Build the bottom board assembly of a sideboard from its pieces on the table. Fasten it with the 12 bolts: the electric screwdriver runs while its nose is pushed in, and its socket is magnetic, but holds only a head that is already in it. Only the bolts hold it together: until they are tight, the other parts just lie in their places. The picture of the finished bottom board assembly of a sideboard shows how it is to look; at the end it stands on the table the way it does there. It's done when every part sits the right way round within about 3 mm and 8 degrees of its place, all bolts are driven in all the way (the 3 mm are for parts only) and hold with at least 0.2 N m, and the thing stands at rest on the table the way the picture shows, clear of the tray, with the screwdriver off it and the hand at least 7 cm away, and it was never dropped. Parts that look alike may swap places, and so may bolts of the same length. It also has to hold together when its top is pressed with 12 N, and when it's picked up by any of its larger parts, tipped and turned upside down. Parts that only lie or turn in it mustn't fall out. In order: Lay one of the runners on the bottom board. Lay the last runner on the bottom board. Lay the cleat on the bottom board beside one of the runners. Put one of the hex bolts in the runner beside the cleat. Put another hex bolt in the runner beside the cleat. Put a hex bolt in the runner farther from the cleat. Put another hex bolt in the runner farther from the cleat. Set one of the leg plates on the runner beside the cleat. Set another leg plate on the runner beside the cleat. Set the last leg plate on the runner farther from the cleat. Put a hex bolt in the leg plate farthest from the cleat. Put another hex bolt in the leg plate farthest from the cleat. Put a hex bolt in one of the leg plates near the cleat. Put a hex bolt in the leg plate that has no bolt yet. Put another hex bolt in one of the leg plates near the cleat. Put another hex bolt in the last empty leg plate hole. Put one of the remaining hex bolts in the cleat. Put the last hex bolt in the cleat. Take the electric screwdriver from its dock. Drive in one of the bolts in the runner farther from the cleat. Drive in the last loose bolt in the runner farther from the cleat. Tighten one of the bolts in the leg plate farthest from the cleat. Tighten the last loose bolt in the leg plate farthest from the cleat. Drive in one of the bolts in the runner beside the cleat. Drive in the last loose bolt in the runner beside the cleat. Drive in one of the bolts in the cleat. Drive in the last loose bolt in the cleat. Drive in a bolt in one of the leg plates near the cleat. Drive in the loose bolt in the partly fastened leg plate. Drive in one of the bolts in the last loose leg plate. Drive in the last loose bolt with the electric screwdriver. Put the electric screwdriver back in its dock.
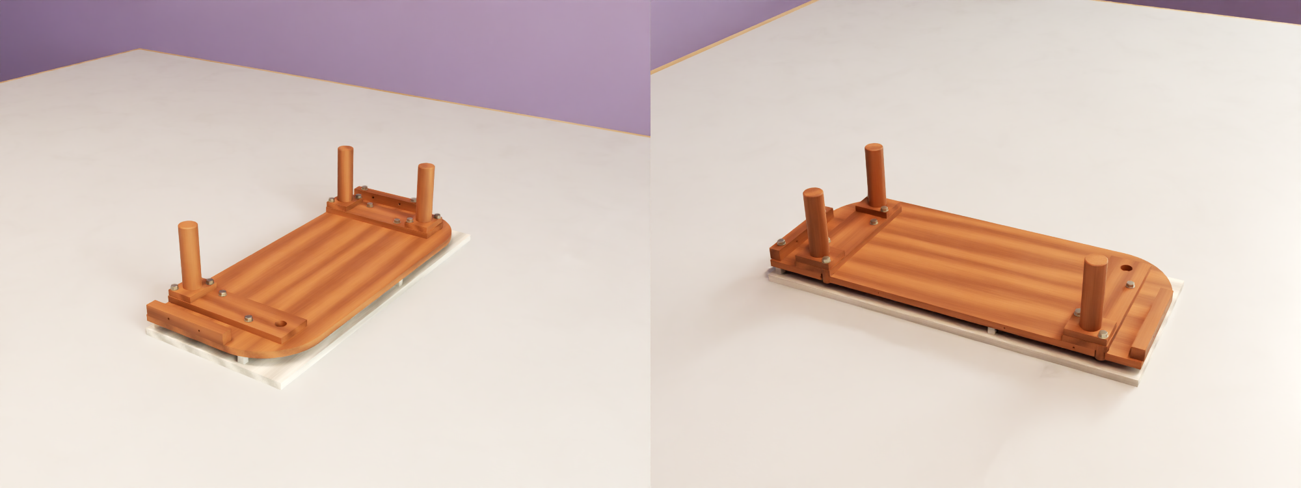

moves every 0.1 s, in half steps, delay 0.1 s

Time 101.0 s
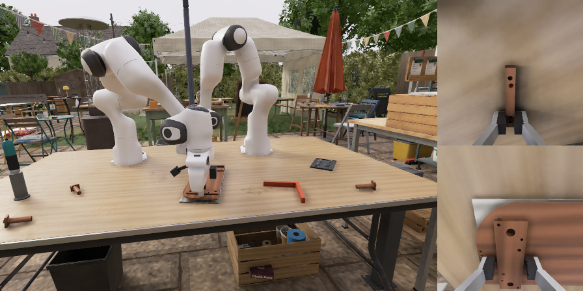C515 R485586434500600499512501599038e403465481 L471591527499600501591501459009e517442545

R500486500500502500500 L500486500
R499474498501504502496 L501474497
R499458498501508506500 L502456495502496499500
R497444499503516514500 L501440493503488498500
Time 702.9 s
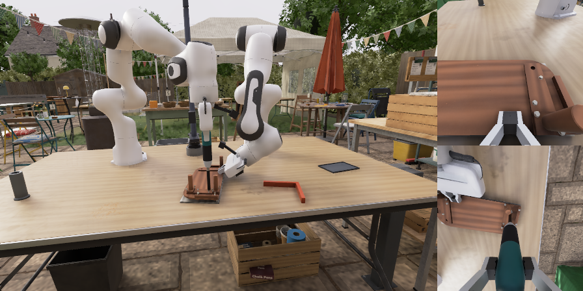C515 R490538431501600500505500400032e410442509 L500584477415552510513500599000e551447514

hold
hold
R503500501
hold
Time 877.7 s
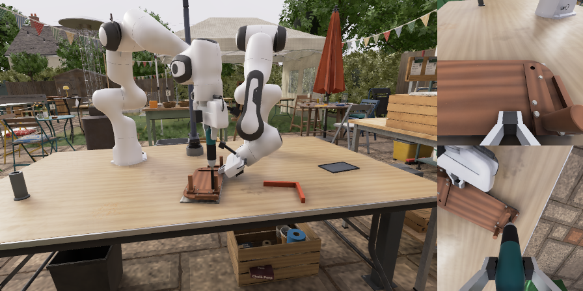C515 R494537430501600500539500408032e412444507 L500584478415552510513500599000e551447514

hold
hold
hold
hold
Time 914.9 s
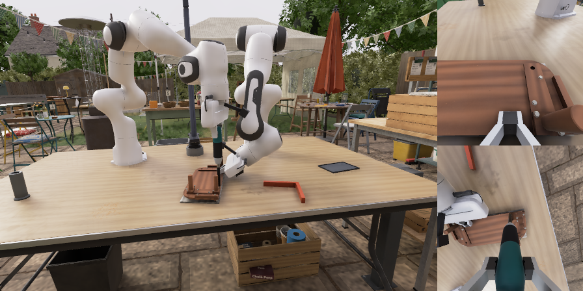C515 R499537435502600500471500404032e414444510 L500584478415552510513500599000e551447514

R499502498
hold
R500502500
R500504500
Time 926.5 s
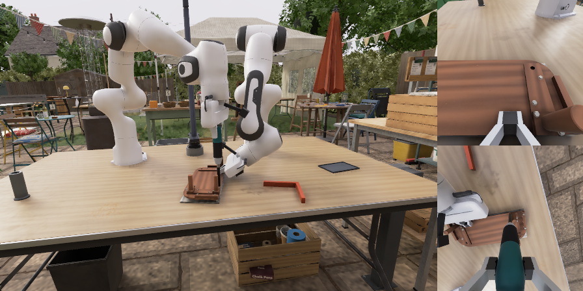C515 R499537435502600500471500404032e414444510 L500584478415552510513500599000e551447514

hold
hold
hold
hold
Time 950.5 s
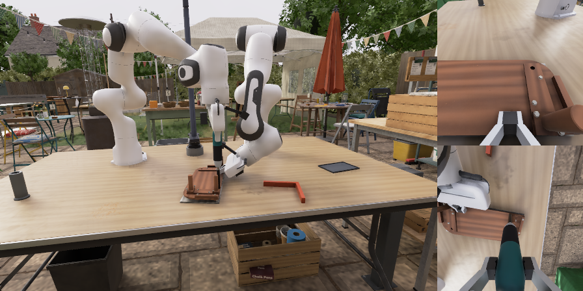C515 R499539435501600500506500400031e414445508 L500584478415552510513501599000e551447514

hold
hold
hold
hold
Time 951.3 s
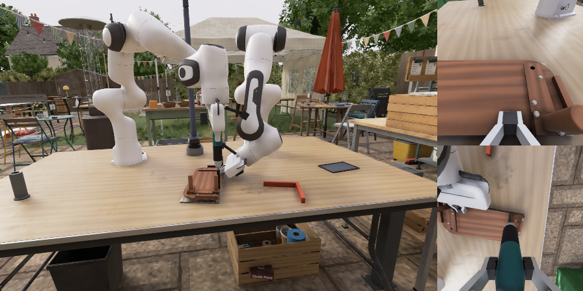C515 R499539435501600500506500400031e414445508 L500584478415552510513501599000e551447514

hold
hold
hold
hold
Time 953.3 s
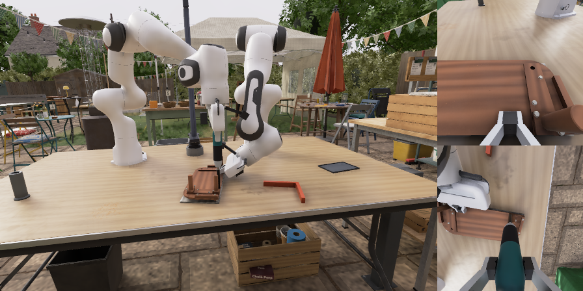C515 R499539435501600500506500400031e414445508 L500584478415552510513501599000e551447514

hold
hold
hold
hold
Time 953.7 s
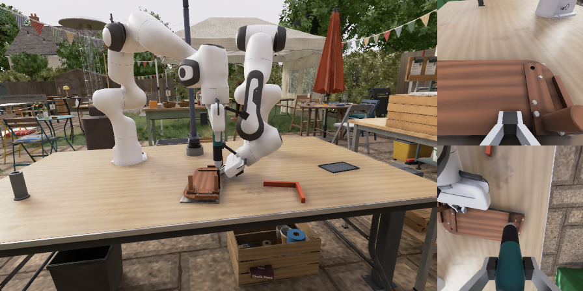C515 R499539435501600500506500400031e414445508 L500584478415552510513501599000e551447514

hold
hold
hold
hold
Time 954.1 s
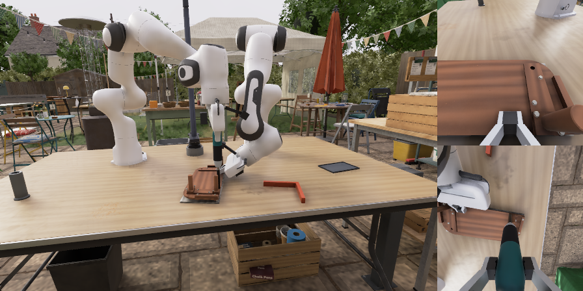C515 R499539435501600500506500400031e414445508 L500584478415552510513501599000e551447514

hold
R500504500
R500500500
R498492501
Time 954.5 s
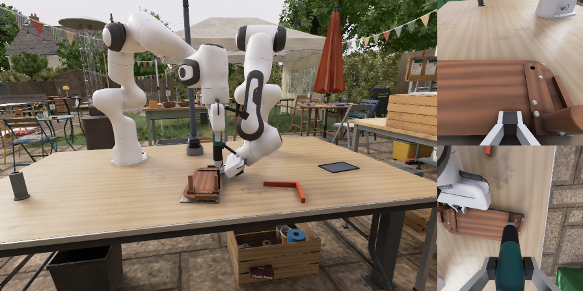C515 R499539435501600500506500400031e414445508 L500584478415552510513500599000e551447514

R498482501
R503464501
R505446502
R505436504
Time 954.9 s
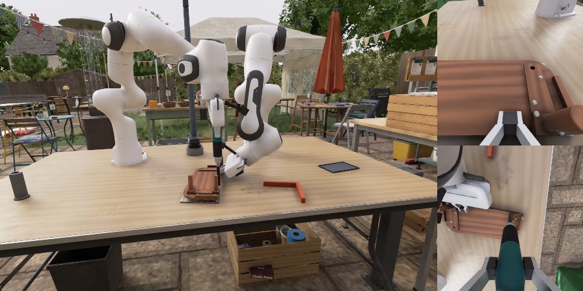C515 R499534435502600500506500400031e413444509 L500584478415552510513500599000e551447514

R497432506
R481440506
R460460506
R438486507
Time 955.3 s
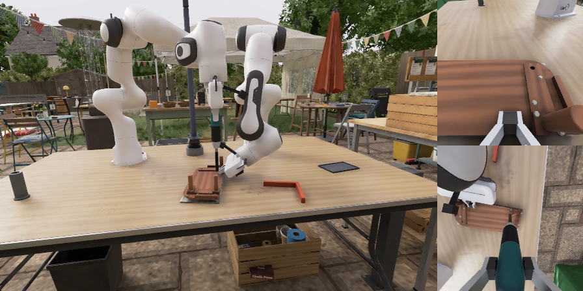C515 R497522437501600500506500400031e410440513 L500584478415552510513500599000e551447514

R425502510
R421508510
R432506510
R455502505
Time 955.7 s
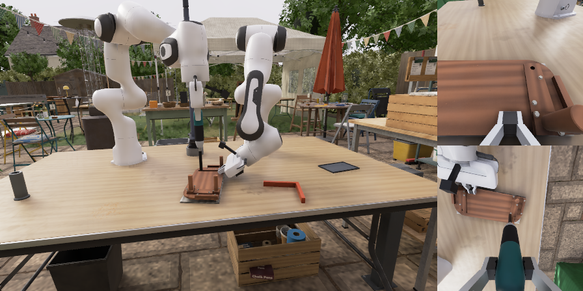C515 R482522438502600500506500400031e403434519 L500584478415552510513501599000e551447514

R476500502
hold
hold
R500500500
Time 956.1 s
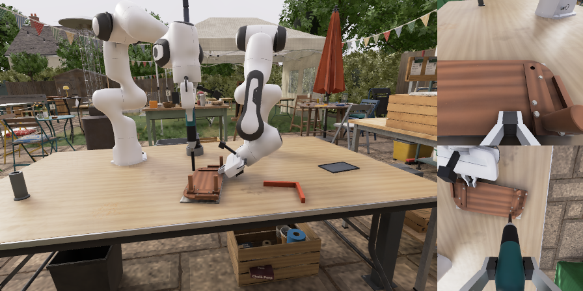C515 R477523439501600500506500400031e400433522 L500584478415552510513500599000e551447514

hold
hold
hold
hold
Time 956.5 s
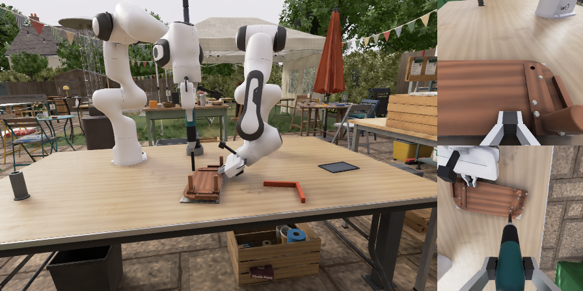C515 R477523439501600500506500400031e400433522 L500584478415552510513500599000e551447514

hold
hold
hold
hold
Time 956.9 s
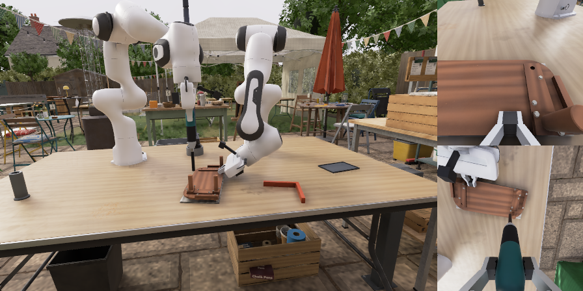C515 R477523439501600500506500400031e400433522 L500584478415552510513500599000e551447514

hold
hold
hold
hold
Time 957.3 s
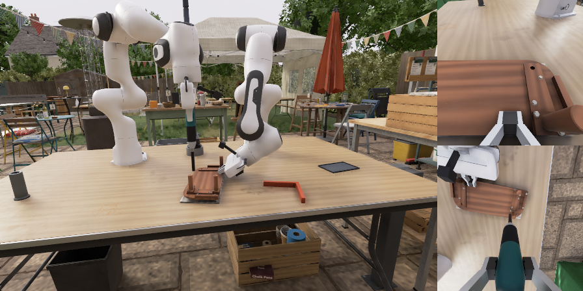C515 R477523439501600500506500400031e400433522 L500584478415552510513500599000e551447514

hold
hold
hold
hold
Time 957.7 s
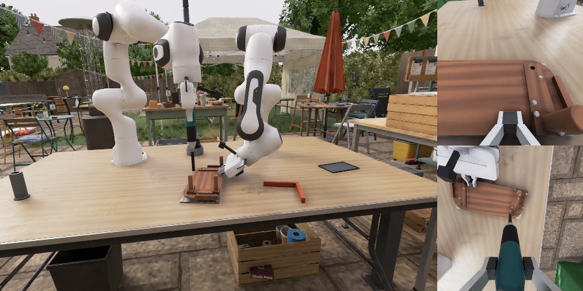C515 R477523439501600500506500400031e400433522 L500584478415552510513500599000e551447514

hold
hold
hold
hold
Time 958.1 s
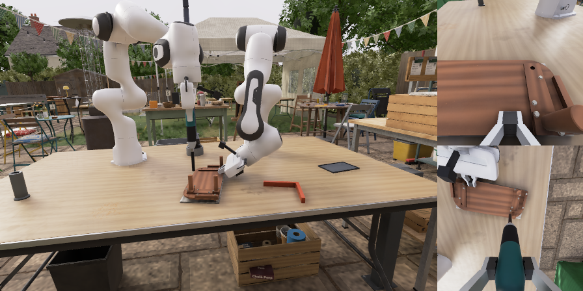C515 R477523439501600500506500400031e400433522 L500584478415552510513500599000e551447514

hold
hold
hold
hold
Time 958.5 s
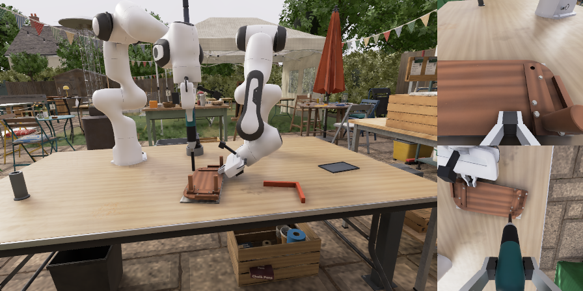C515 R477523439501600500506500400031e400433522 L500584478415552510513500599000e551447514

hold
hold
hold
hold
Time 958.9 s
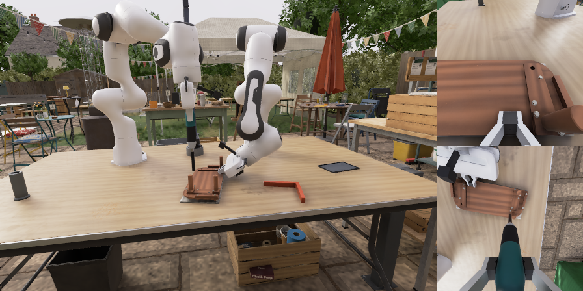C515 R477523439501600500506500400031e400433522 L500584478415552510513500599000e551447514

hold
hold
hold
hold
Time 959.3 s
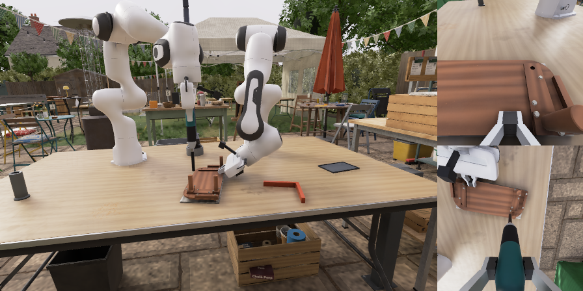C515 R477523439501600500506500400031e400433522 L500584478415552510513500599000e551447514

hold
hold
hold
hold
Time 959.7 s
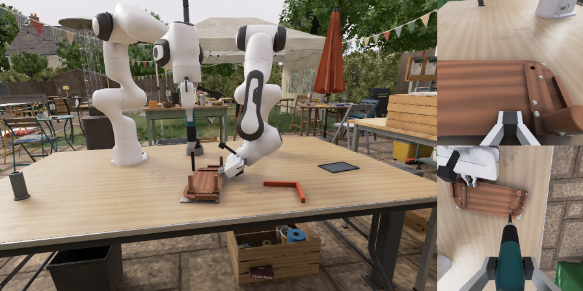C515 R477523439501600500506500400031e400433522 L500584478415552510513500599000e551447514

hold
hold
hold
hold
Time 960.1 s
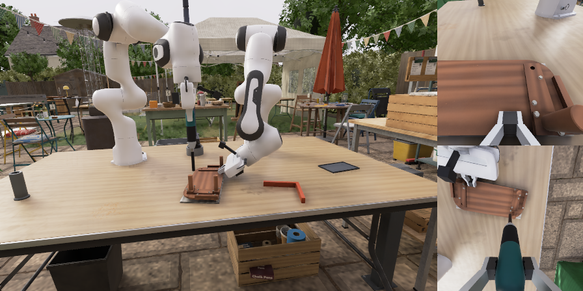C515 R477523439501600500506500400031e400433522 L500584478415552510513500599000e551447514

hold
hold
hold
hold
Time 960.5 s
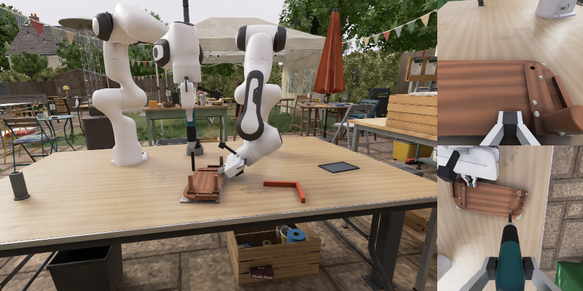C515 R477523439501600500506500400031e400433522 L500584478415552510513500599000e551447514

hold
hold
hold
hold
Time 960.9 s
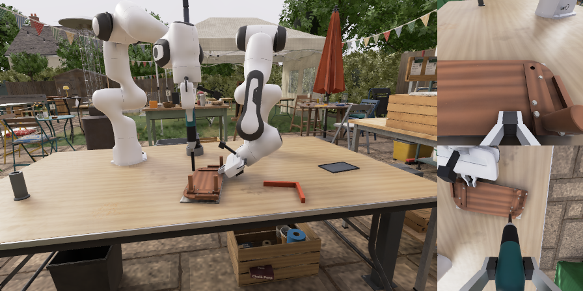C515 R477523439501600500506500400031e400433522 L500584478415552510513500599000e551447514

hold
hold
hold
hold
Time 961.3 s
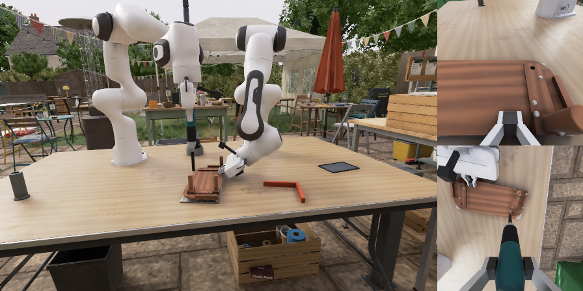C515 R477523439501600500506500400031e400433522 L500584478415552510513500599000e551447514

hold
hold
hold
hold
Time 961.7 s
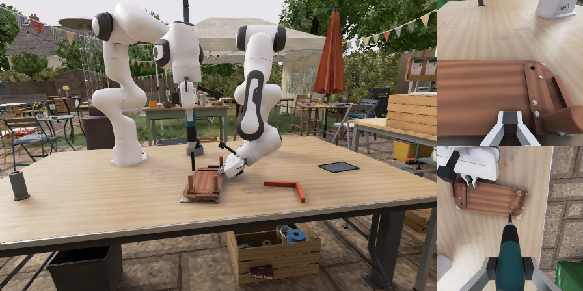C515 R477523439501600500506500400031e400433522 L500584478415552510513500599000e551447514

hold
hold
hold
hold
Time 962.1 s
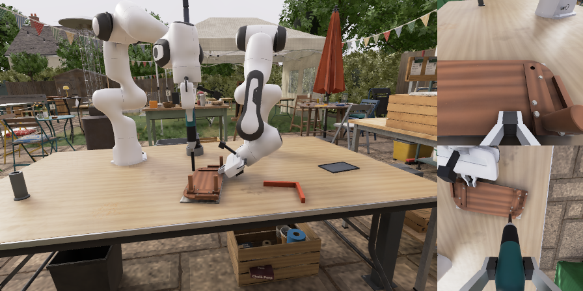C515 R477523439501600500506500400031e400433522 L500584478415552510513500599000e551447514

hold
hold
hold
hold
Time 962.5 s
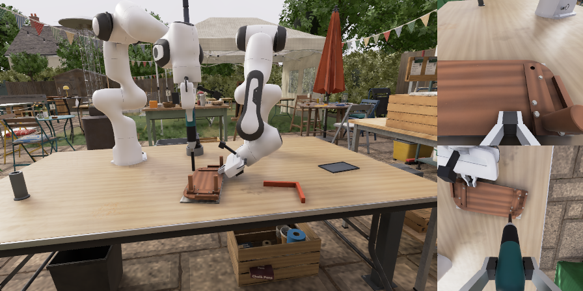C515 R477523439501600500506500400031e400433522 L500584478415552510513500599000e551447514

hold
hold
R500500500
R500506500
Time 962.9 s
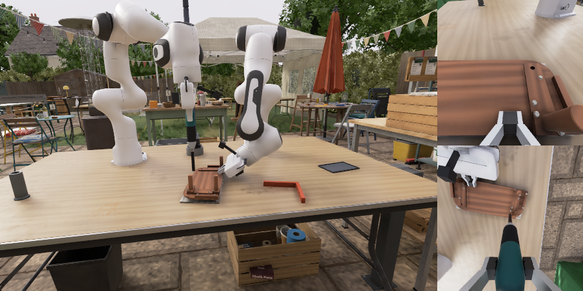C515 R477523439501600500506500400031e400433522 L500584478415552510513500599000e551447514

R500518500
R500534500
R500544500500502500500
R502544499
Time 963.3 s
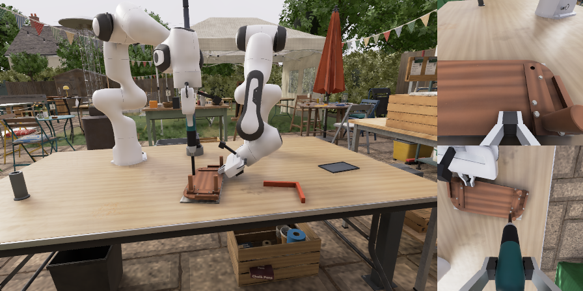C515 R477528439501600500506500400031e401433521 L500584478415552510513500599000e551447514

R502536499
R500526500
R501516497
R501510497
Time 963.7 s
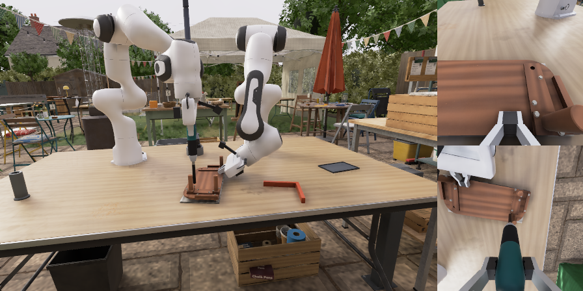C515 R478535439501600500505500400031e402435518 L500584478415552510513501599000e551447514

hold
R500500500
hold
R497500499
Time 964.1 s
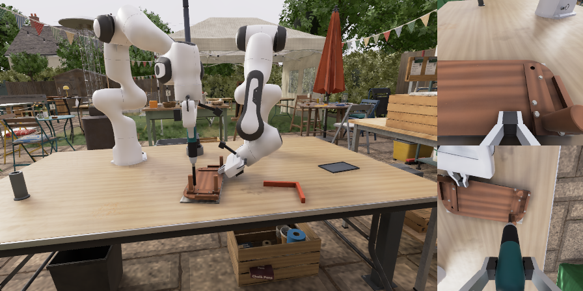C515 R478536439501600500505500400031e403435517 L500584478415552510513500599000e551447514

hold
R501500497
hold
R503500498
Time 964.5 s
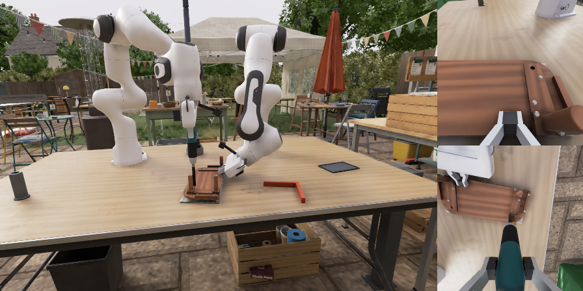C515 R478537438501600500505500400031e403435517 L500584478415552510513500599000e551447514

R503498501
hold
hold
hold
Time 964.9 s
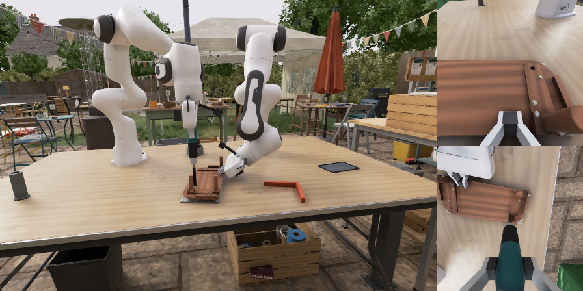C515 R478537438501600500505500400031e403435517 L500584478415552510513500599000e551447514

R498500501
R497500499
R497498499
R496498497
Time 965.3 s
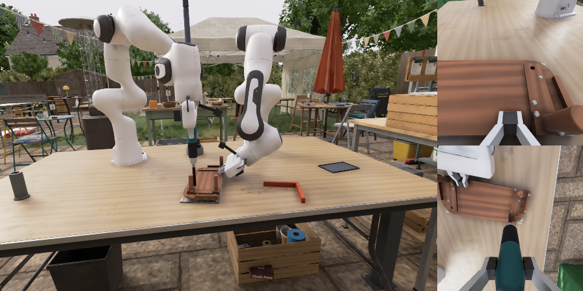C515 R478537438501600500505500400031e403435517 L500584478415552510513500599000e551447514

R496498497
R496498497
hold
R499498498
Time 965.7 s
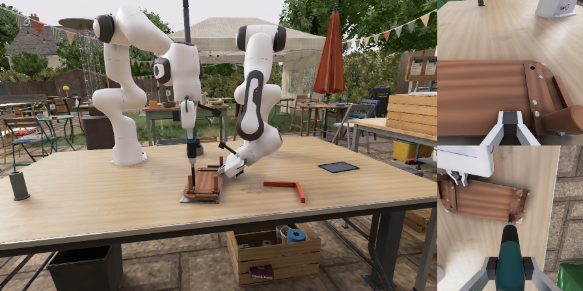C515 R477537438501600500505500400031e403435517 L500584478415552510513500599000e551447514

hold
R500500500
hold
hold
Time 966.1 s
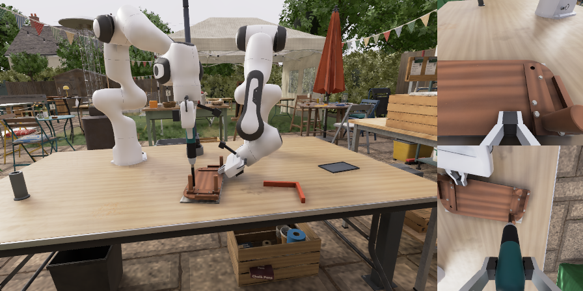C515 R477537438501600500505500400031e403435517 L500584478415552510513500599000e551447514

hold
hold
hold
hold
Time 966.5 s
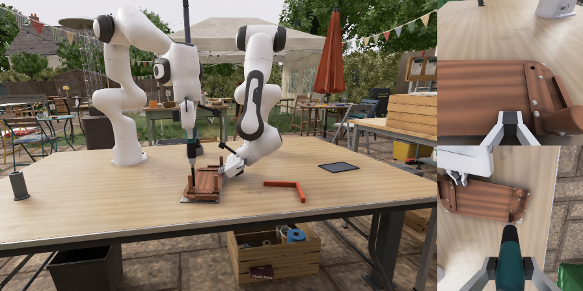C515 R477537438501600500505500400031e403435517 L500584478415552510513500599000e551447514

hold
hold
hold
hold
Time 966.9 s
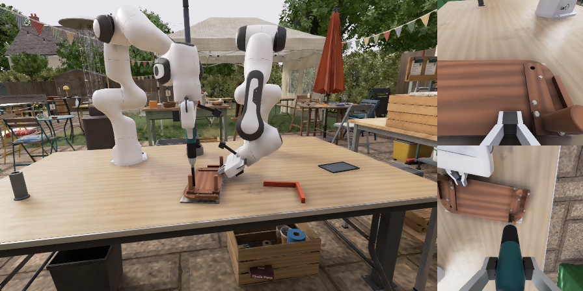C515 R477537438501600500505500400031e403435517 L500584478415552510513500599000e551447514

hold
R503500501
hold
hold
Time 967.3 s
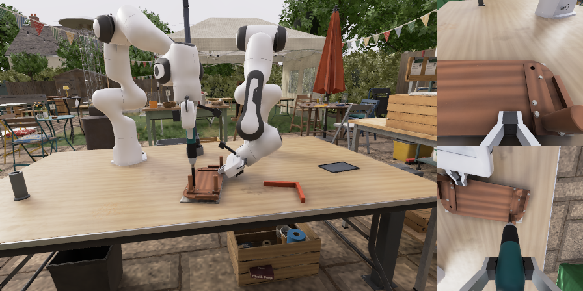C515 R477537438501600500505500400031e403435517 L500584478415552510513500599000e551447514

R499500503
hold
R497502502
R497502499
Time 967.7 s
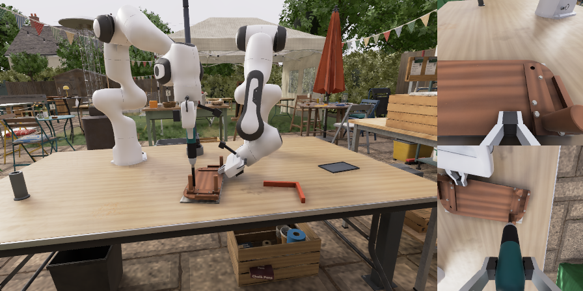C515 R477537438501600499505499400031e403435517 L500584478415552510513500599000e551447514

R496500497
R500500496
hold
R503500498
